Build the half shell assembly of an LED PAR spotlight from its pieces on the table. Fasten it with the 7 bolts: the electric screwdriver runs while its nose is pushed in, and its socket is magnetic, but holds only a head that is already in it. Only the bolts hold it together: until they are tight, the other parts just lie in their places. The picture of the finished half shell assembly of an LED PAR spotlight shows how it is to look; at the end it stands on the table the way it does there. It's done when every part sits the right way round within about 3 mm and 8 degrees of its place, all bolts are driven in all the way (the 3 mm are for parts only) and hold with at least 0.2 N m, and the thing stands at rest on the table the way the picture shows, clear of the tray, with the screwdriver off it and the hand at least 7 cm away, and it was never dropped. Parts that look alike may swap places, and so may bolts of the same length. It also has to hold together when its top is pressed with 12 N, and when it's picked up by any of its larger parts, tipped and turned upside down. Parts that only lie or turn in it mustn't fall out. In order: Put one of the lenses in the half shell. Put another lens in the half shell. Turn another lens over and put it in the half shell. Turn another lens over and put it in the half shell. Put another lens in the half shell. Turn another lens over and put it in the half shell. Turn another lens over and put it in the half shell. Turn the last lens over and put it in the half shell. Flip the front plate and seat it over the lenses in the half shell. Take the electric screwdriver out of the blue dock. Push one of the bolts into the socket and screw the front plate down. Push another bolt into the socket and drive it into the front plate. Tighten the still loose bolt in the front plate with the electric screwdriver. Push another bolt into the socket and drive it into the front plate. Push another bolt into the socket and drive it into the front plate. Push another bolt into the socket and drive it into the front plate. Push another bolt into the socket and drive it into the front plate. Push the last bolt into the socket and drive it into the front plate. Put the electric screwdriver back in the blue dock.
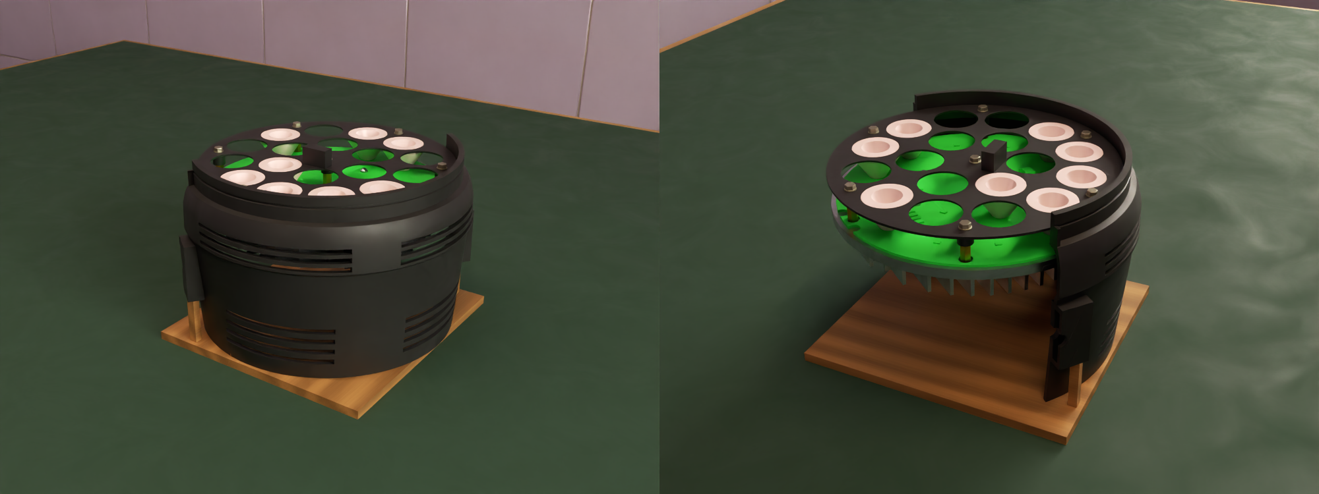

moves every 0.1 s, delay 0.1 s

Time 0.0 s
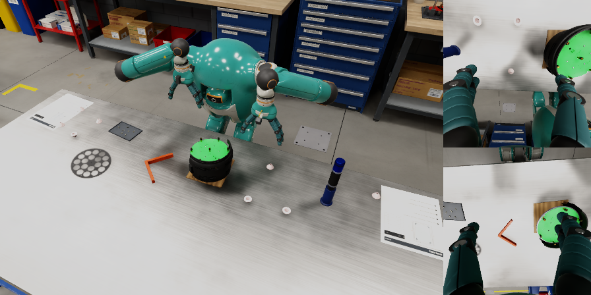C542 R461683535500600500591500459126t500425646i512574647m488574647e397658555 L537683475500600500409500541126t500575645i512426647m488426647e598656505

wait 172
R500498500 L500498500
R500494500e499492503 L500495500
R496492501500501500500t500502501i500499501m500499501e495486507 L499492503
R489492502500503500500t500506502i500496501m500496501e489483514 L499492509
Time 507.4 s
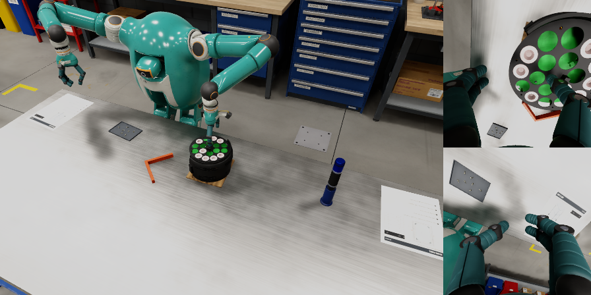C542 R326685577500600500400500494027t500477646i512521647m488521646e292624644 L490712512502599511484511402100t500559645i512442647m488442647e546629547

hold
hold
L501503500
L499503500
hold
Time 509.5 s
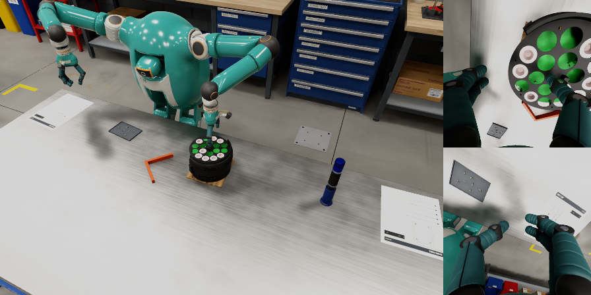C542 R326685578500600500400500494027t500477646i512521647m488521646e292624644 L490712512502599511484511402099t500559646i512442647m488442647e546630547

hold
hold
hold
Lt500502500
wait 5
Lt500502499
L501501501
L501497501
L502492498501497500500t500502500
L502488494501493500500t500500501
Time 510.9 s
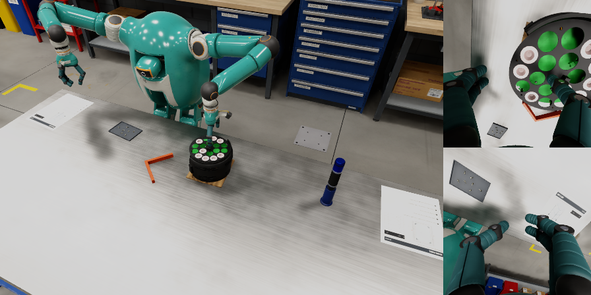C542 R326685577500600500400500494027t500477646i512521647m488521646e292624644 L490711512502599512484512402101t500560645i512442647m488442647e546629548

L503490489501487500500t500499501
L504494482500480500500
L506498478500476500500t500499500
L506501477501474500500t500499500
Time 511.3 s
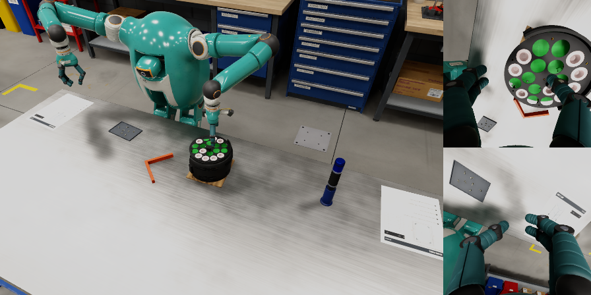C542 R326685577500600500400500494027t500477646i512521647m488521646e292623644 L491707506499599512507512401100t500560646i512442647m488442647e546630547

L505504481501478500500
L503507486500485500500
L502507492500492499500
L500506497
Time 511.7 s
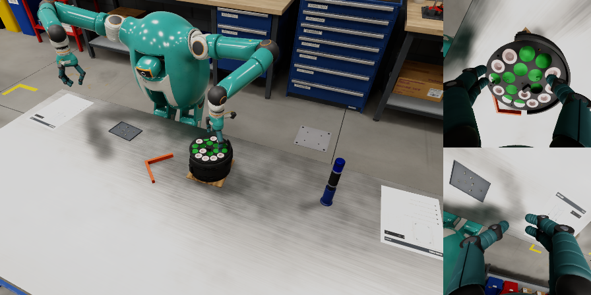C542 R326685577500600500400500494027t500477646i512521647m488521646e292623644 L493709499495599513535514407100t500559646i512442647m488442647e546635545

L500504500
hold
hold
hold
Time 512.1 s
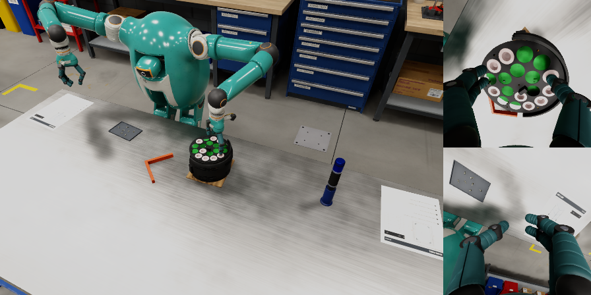C542 R326685577500600500400500494027t500477646i512521647m488521646e292623644 L493711498496599513535513407100t500559646i512442647m488442647e546636545

L500501500
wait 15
L500498500
L500495500500501500500
L500493498500506500500
